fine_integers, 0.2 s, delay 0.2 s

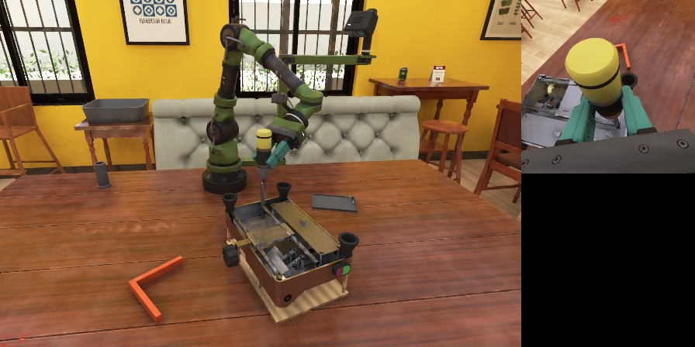R 351 100 239, 50 -65 -57, -79 -61 0, 37. Camera 1075 -6 535, -90 12 -42, 13 99 1
35109,10026,23853,22172,-10925,11614,3679

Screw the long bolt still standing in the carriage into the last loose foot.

35147,9915,23861,24194,-7987,12639,2759
